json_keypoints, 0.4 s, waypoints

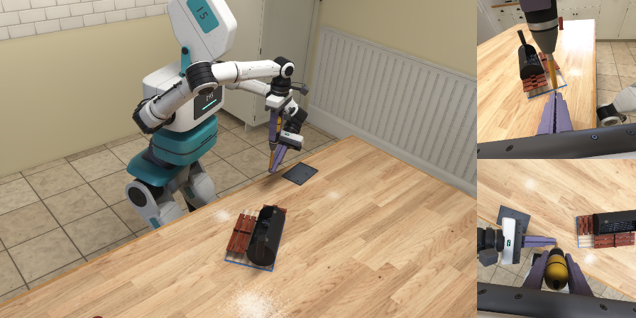R 431 -2 286, 0 -1 -100, 0 -100 1, 36. L 431 15 121, -1 -83 -56, -100 0 0, 2. Base. Camera 935 -1310 1094, -37 75 -55, 88 48 6
{"right": {"points": [430.2, -0.8, 406.1, 430.5, 26.3, 285.9, 430.7, -29.7, 286.3]}, "left": {"points": [431.6, 114.2, 188.5, 420.1, 15.0, 121.1, 441.8, 14.9, 121.0]}, "base": [0.0, 0.0, 0.000]}

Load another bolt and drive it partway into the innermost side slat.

{"right": {"points": [432.4, 3.2, 399.9, 433.0, 25.5, 279.8, 433.1, -20.5, 280.1]}, "left": {"points": [431.6, 114.2, 189.5, 420.7, 15.0, 122.0, 441.2, 14.9, 122.0]}}
